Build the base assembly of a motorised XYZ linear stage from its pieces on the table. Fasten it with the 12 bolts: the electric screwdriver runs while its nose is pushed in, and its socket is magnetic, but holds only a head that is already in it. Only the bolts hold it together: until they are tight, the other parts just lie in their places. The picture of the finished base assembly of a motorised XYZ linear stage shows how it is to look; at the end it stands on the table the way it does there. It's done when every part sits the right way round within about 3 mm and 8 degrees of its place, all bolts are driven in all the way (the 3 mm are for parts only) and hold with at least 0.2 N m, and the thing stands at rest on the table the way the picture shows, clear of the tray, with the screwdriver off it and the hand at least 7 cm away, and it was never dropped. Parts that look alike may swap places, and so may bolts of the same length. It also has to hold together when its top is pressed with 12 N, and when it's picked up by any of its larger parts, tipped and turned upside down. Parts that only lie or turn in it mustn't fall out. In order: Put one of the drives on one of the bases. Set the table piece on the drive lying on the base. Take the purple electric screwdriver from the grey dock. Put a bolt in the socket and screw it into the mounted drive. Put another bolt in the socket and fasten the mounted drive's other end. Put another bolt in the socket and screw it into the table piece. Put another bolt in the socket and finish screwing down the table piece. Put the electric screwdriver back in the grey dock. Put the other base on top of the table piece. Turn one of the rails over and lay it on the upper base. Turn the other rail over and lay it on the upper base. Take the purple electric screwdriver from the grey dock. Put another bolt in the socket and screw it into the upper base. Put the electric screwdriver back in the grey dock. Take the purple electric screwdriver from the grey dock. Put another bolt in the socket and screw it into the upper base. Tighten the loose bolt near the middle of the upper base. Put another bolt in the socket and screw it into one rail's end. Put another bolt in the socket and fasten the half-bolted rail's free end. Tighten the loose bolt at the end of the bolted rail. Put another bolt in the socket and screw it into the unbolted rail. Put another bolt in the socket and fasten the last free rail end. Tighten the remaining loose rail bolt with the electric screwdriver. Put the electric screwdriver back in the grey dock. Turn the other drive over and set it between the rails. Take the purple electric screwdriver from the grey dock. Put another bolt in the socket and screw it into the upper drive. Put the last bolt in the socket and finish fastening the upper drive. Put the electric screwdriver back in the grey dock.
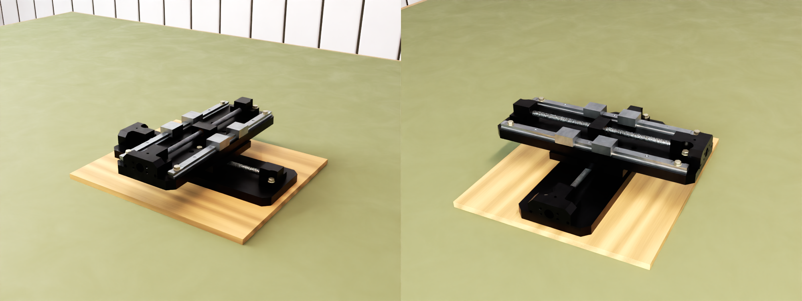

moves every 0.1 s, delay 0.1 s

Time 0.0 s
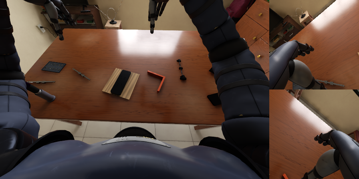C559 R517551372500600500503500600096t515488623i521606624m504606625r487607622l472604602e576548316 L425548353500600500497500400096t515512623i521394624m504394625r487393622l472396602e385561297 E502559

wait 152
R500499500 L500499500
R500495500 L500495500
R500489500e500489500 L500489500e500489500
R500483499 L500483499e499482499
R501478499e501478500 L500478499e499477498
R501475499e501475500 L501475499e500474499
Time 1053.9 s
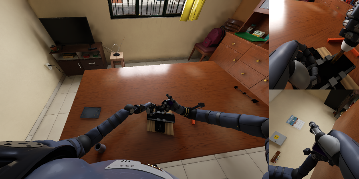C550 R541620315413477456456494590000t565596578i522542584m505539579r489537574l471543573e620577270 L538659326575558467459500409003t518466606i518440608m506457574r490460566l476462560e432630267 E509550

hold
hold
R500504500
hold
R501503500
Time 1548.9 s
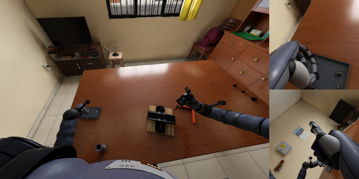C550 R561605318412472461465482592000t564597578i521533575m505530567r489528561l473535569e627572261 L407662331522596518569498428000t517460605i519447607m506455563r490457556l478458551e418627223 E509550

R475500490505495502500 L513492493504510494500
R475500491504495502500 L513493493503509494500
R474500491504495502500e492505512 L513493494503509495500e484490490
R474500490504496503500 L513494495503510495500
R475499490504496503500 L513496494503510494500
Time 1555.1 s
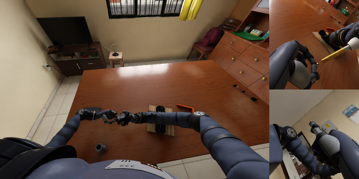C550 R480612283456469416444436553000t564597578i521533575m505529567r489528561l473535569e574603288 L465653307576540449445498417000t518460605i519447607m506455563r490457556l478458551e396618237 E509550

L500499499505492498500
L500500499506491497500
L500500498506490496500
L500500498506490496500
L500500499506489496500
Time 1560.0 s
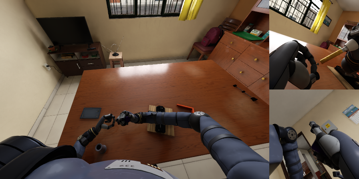C550 R480612283456469416444436553000t564597578i521533575m505529567r489528561l473535569e575603288 L466652308596522516506543410000t518460605i519448607m506455563r490457556l478458551e420621208 E509550

L501498500502502496500
L502498500501502498500
hold
L501499500
L501499500
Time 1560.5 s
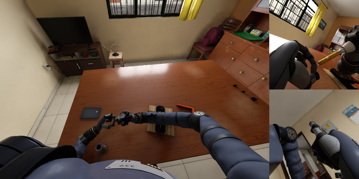C550 R480612283456469416444436553000t564597578i521533575m505529567r489528561l473535569e574603288 L467651308598516513504545411000t518460605i519448607m506455563r490457556l478458551e420623210 E509550

L501499500
hold
L501499500
hold
hold
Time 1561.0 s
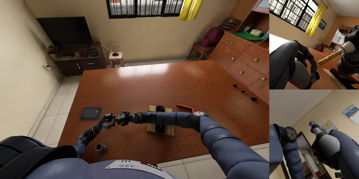C550 R480612283456469416444436553000t564597578i521533575m505529567r489528561l473535569e574603288 L467650308598516513504545411000t518460605i519448607m506455563r490457556l478458551e420623210 E509550

L501499500500499501500
L500499500498497503500
L500499499497497504500
L500499498497497505500
L500499499497496505500
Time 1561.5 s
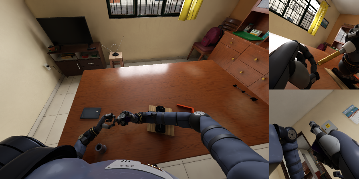C550 R480612283456469416444436553000t564597578i521533575m505529567r489528561l473535569e575603288 L467650308597519515505543410000t517460605i519448607m506455563r490457556l478458551e420622208 E509550

L500499499497496505500
L500499499497498504500
L500499500498501503500
L500500500497504502500
L500500500496505502500
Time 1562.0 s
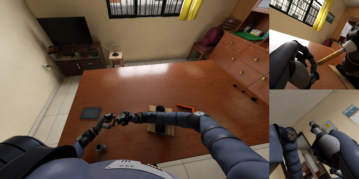C550 R480611283456469416444436553000t564597578i521533575m505529567r489528561l473535569e574603288 L467650307594528518506539408000t517460605i519447607m506455563r490457556l478458551e418619205 E509550

L500499500496507502500
L501499500496508503500
L501499500495509503500
L499499501494509503500
R500499500 L499499501494509503500
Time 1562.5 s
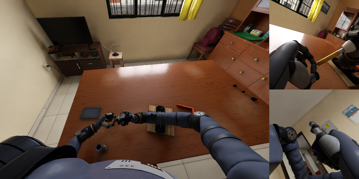C550 R480612283456469416444436553000t564597578i521533575m505529567r489528561l473535569e574603288 L467650307594533503492532405000t517460605i519447607m506455563r490457556l478458551e408617211 E509550

L500500501495509504500
L501500501495509504500
L500500501495509503500
L500499501495509503500
L500499501494509503500
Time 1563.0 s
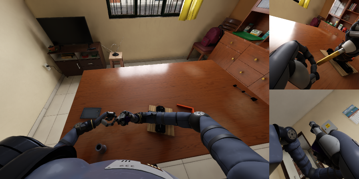C550 R480612283456469416444436553000t564597578i521533575m505529567r489528561l473535569e574603288 L467650307591538483474521406000t517460605i519447607m506455563r490457556l478458551e396614221 E509550

L500500501494509503500
L500500501495509503500
L500500501495509504500
L501500500495509504500
L500499500495509503500
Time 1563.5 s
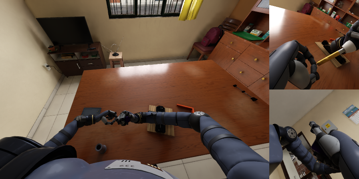C550 R480612283456469416444436553000t564597578i521533575m505529567r489528561l473535569e574603288 L467650306584540464458509410000t518460605i519447607m506455563r490457556l478458551e389612232 E509550

L500499500495509503500
L501500501494509503500
L501500501494509504500
L501500501495509504500
L501499501495509503500
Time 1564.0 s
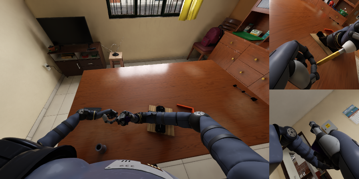C550 R480612283456469416444436553000t565597578i521533575m505529567r489528561l473535569e575603288 L467650306575540447443497418000t517460605i519447607m506455563r490457556l478458551e386610243 E509550

L501499501495509503500
L501500501495509503500
L501500500495509503500
L501500500495509503500
L501499500495509504500
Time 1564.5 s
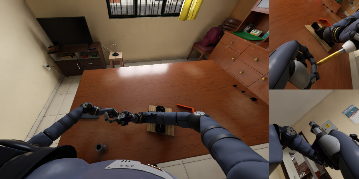C550 R480612283456469416444436553000t565597578i521533575m505529567r489528561l473535569e575603288 L467650306562538432431486429000t517460606i519448607m506455563r490457556l478458551e386610253 E509550

L501500500494509504500
L501500500494509503500
L501500501495509503500
L501499500495509503500
L502499500495509503500t501495498
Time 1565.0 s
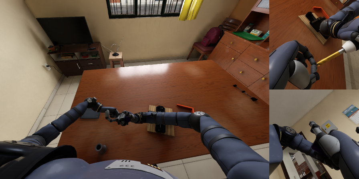C550 R480612283456469416444436553000t565597578i521533575m505529567r489528561l473535569e575603288 L466650305547533419421475444000t517460606i519448607m506455563r490457556l478458551e389610263 E509550

L502500500495509503500
L501500500495509503500
L501500500496507503500
hold
hold
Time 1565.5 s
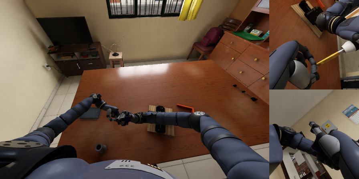C550 R480611283456469416444436553000t565597578i521533575m505529567r489528561l473535569e575603288 L466650305533528410415467458000t517461606i519448607m506455563r490457556l478458551e394611272 E509550

L499501500
L498503500i501505497
L497505501t501495497i501504499
L497505501
L498504502t501495497
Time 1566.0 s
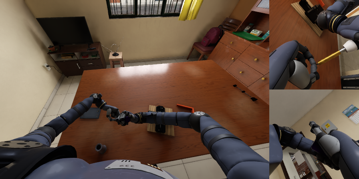C550 R480612283456469416444437553000t565597578i521533575m505529567r489528561l473535569e575603288 L466651305532528409415466460000t518459606i520449606m506455563r490457556l478458551e394611272 E509550

L498505501t500496498i500503499
L498505501t500497499i500502500m500500501r500500501l501501501
L498504500t500496498i500503499m500500502r500500502l501501502
Lt500495498r500500501
L501499499t501494497i501504498l500500501
